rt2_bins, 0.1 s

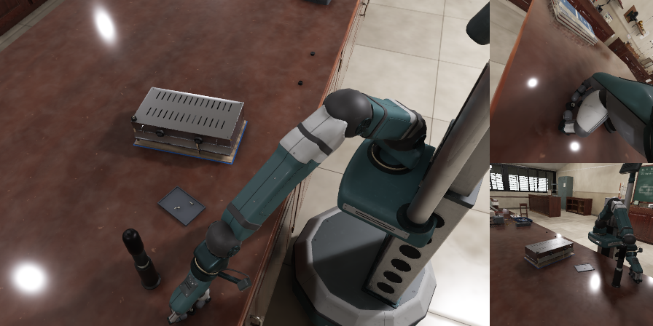R 298 646 -4, 0 0 -100, 37 93 0, 14, tips 17 26 106, 17 67 107, 7 43 75. Base. Camera 13 847 944, 34 -53 -78, -84 -53 -1

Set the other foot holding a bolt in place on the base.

0 128 128 128 128 128 128 221 128 131 128 128 126 128 128 128 128 128 128 128
